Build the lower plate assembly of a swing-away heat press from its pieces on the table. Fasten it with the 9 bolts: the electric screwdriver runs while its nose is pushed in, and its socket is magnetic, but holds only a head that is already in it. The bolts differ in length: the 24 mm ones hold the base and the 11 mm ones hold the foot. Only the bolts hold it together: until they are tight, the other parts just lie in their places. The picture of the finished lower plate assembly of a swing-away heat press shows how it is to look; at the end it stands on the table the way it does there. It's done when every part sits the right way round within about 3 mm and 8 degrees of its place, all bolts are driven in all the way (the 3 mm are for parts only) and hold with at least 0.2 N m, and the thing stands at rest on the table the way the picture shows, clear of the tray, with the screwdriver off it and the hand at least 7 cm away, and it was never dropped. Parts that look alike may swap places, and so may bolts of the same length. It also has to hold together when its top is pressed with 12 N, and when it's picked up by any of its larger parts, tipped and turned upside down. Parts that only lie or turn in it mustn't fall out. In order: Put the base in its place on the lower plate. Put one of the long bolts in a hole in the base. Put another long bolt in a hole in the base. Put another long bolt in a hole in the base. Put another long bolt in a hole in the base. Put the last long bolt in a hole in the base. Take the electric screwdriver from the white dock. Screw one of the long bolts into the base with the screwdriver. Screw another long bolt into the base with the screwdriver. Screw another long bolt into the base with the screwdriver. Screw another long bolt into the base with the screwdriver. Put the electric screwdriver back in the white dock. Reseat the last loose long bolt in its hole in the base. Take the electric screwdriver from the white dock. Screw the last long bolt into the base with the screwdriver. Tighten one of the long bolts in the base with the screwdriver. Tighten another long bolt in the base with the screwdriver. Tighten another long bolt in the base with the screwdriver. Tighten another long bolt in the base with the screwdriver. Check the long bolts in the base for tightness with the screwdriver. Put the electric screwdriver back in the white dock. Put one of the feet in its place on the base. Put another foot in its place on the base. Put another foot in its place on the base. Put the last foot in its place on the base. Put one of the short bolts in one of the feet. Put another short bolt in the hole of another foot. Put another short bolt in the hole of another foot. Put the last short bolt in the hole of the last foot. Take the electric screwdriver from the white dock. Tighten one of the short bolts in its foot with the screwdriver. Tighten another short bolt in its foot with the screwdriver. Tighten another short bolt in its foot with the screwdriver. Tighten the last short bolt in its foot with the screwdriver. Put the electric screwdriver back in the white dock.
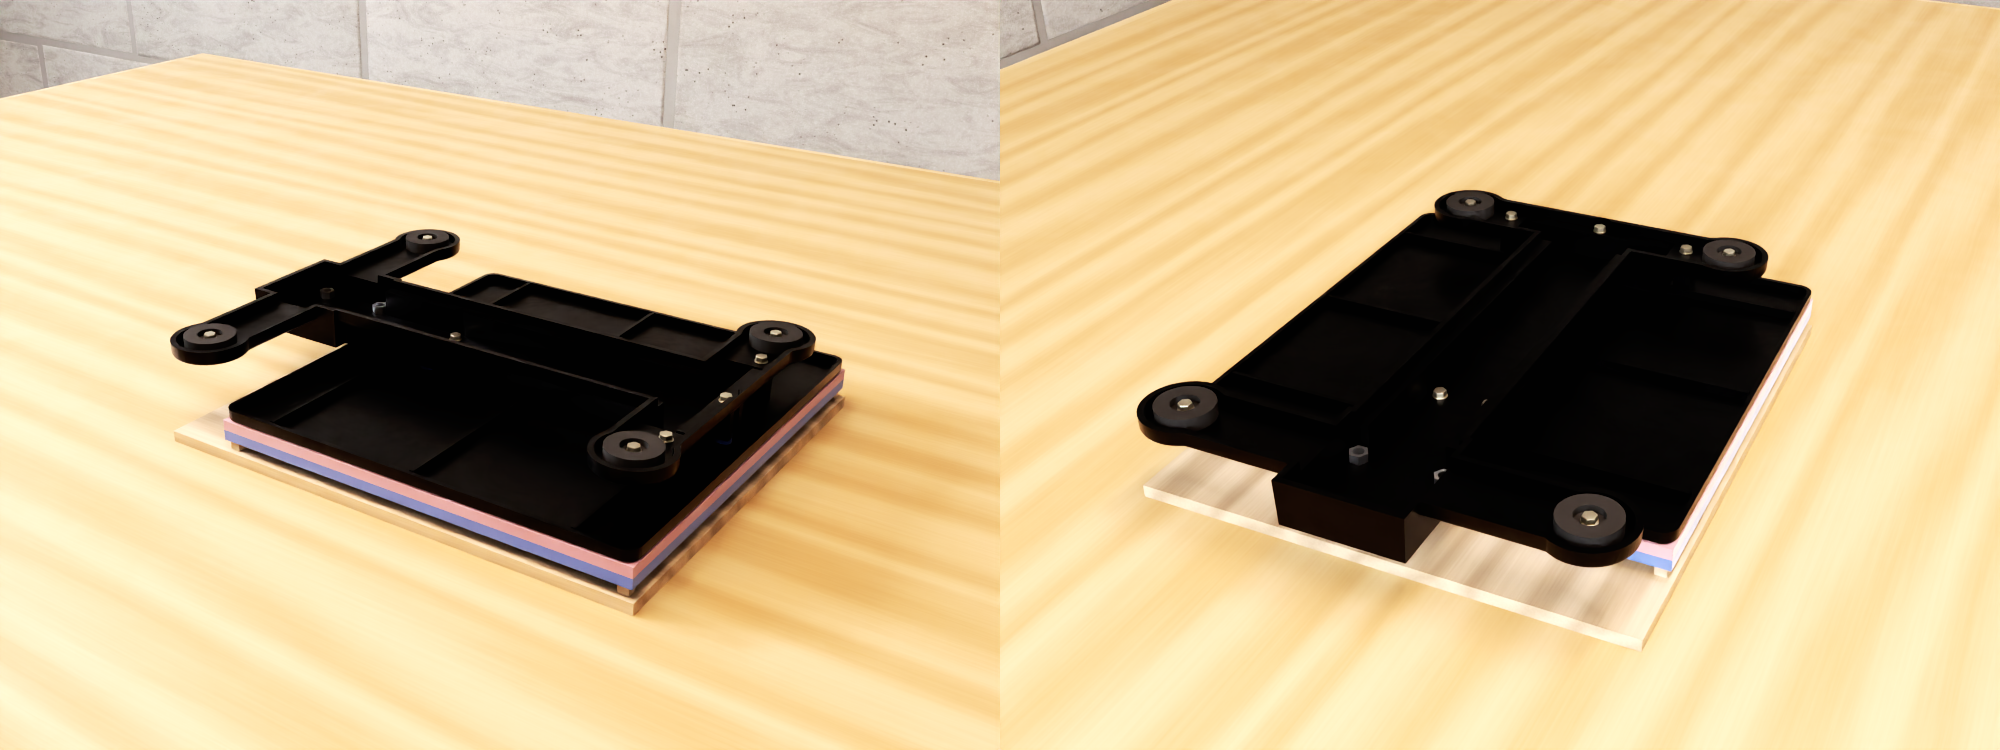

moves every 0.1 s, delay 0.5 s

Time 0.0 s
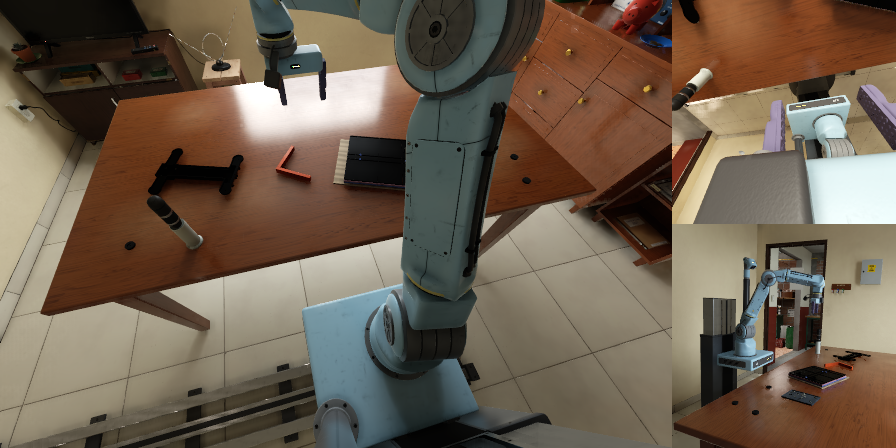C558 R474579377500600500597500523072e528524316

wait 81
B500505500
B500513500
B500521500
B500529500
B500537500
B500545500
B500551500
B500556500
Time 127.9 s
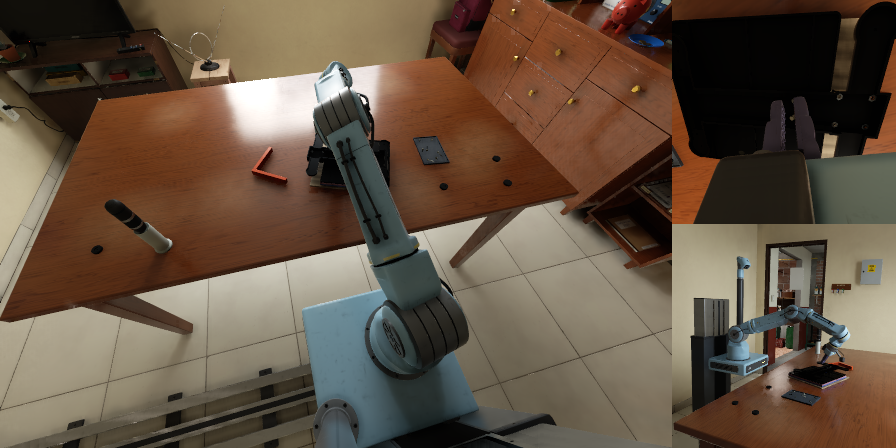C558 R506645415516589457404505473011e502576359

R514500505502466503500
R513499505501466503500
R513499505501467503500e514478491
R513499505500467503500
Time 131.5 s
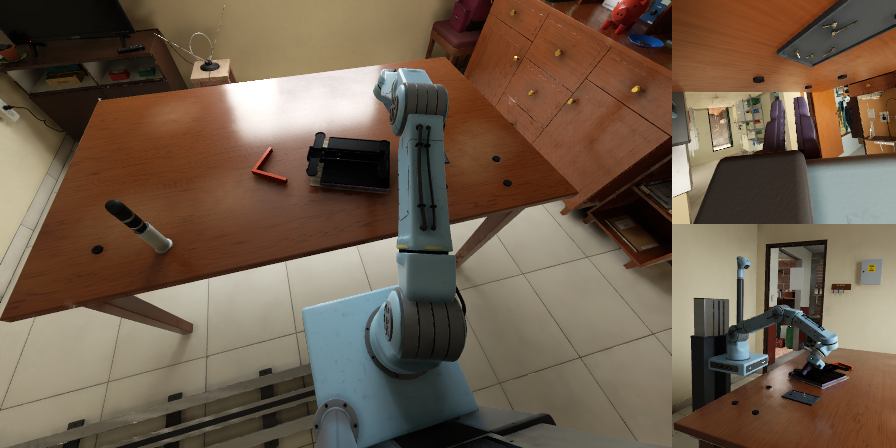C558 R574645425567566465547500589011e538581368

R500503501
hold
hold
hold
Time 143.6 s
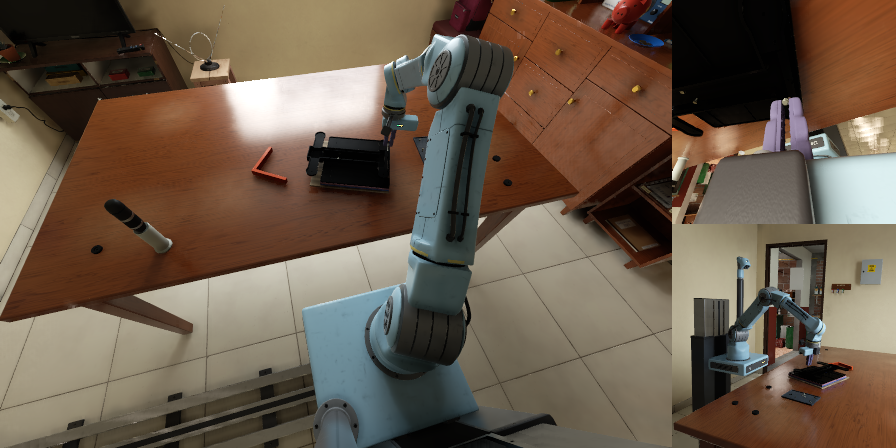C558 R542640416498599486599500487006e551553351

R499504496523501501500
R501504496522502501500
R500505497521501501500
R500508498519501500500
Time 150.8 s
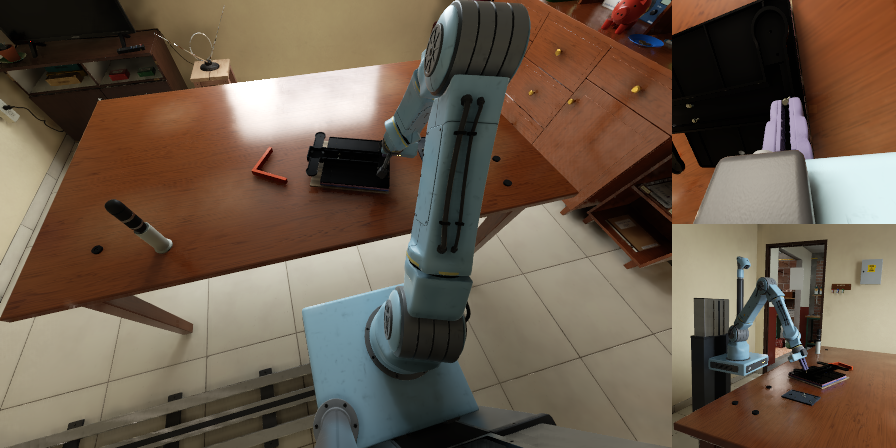C558 R542648413499586551599509487006e542539338

hold
hold
hold
hold
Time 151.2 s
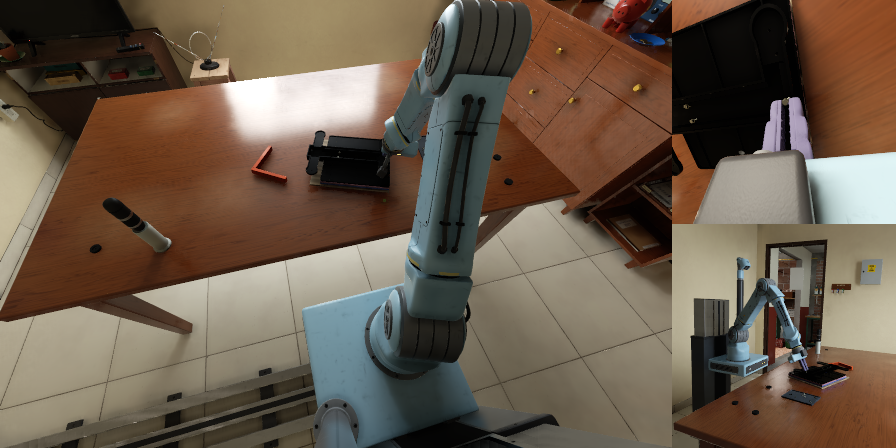C558 R542647413499586551599509487006e543538338

hold
hold
hold
hold
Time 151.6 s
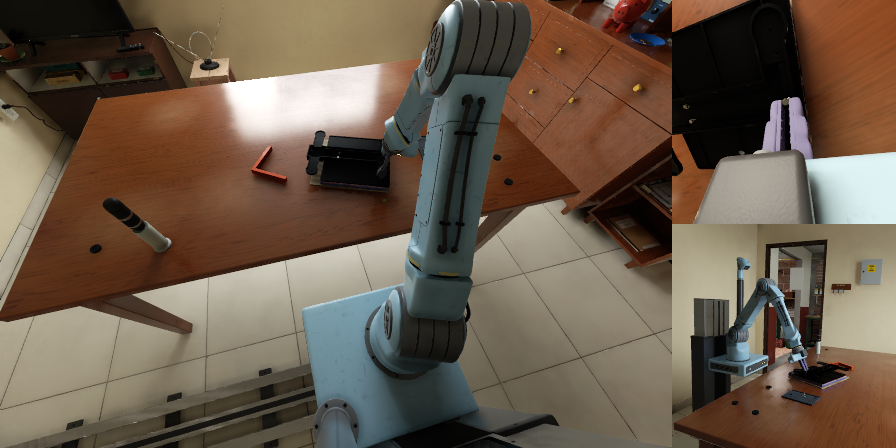C558 R542648413499586551599509487006e543538338

hold
hold
R500500500499500501500
hold
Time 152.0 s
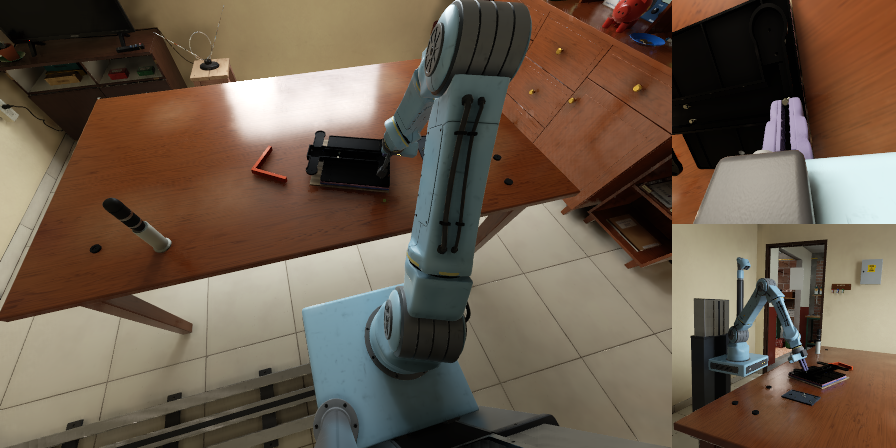C558 R542648413499586551599509487006e543538338

hold
hold
hold
hold
hold
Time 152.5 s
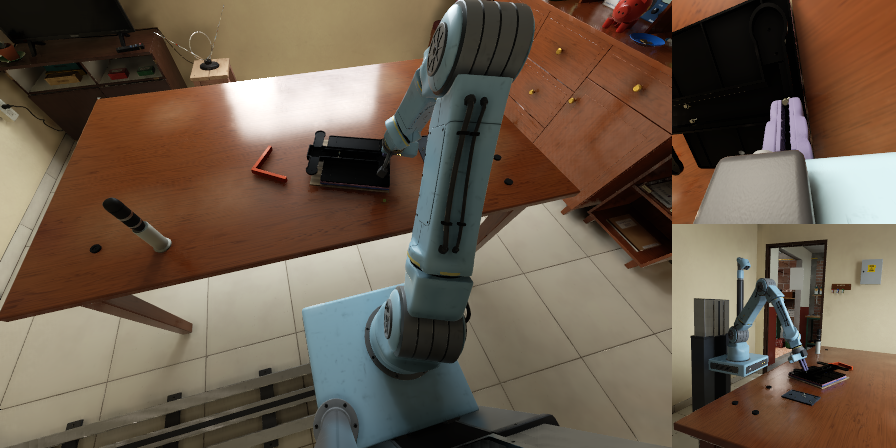C558 R542648413498587550599510487006e544538338

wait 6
R500501500
R500503500
R500503500
hold
hold
hold
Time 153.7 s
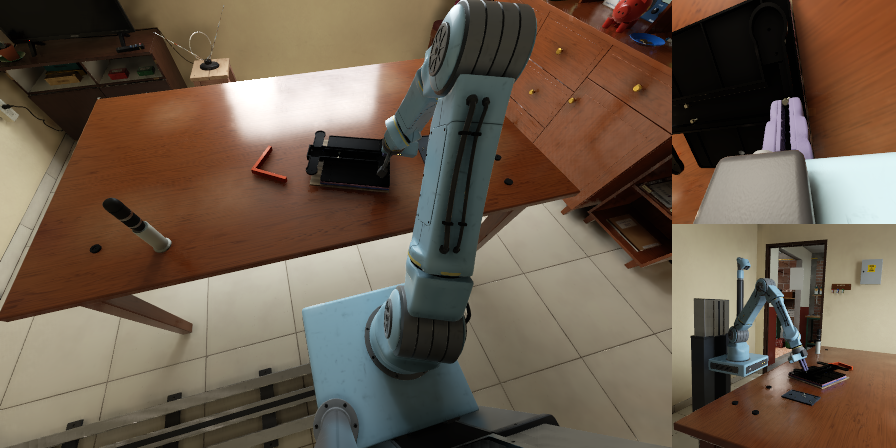C558 R542648413498587550599510487006e544538338

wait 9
R500500500500500500514
hold
R500500500500500500504
hold
hold
hold
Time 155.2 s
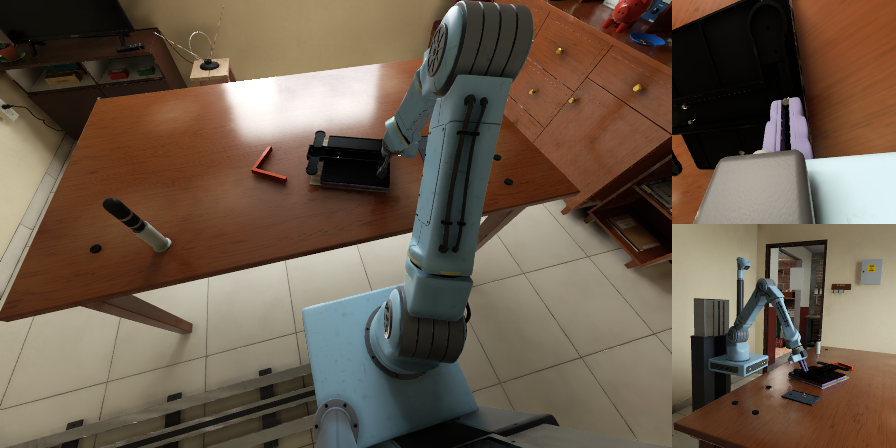C558 R542648413498587550599510487006e544538339

hold
hold
hold
hold
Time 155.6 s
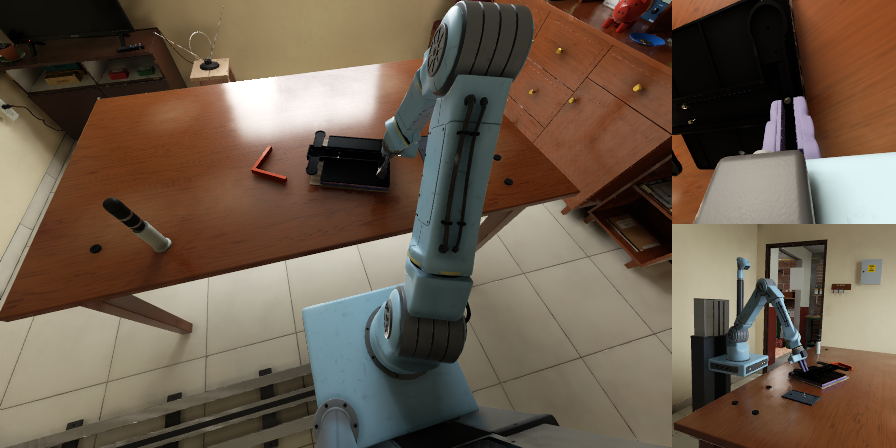C558 R542648413498587550599510487012e544538339

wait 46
R499499500
R499494500
R500489500498499500500
R503486501494496500500
R507486502489493499503e537503492
R511492502484490498503
R513500502480487498497e533519510
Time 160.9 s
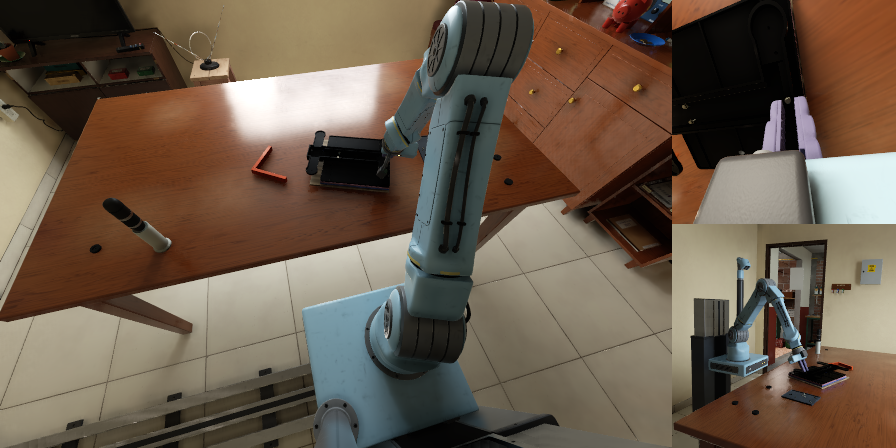C558 R542647413498587550599510487011e544538338

R516505503478485498500
R517505502477483495500
R518505502477482493500
R519505503477479491500
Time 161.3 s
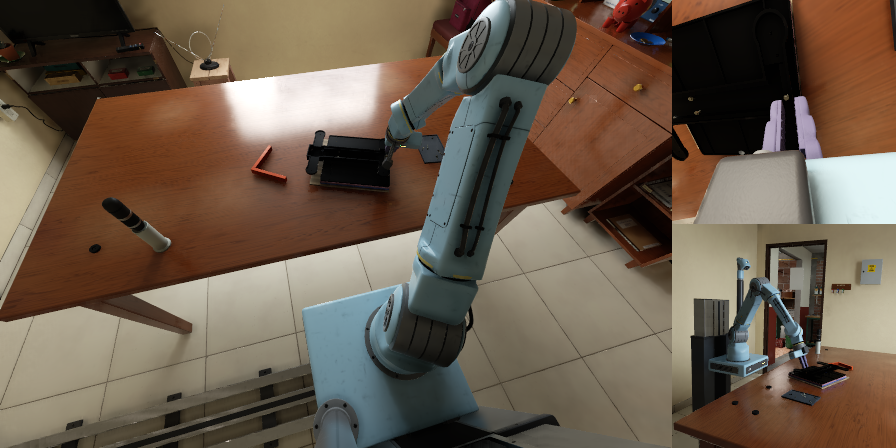C557 R545641414495593536600507495014e557538336

R520505503479476490500
R520505504482472491500
R519504505486470492500
R517504505490469493500
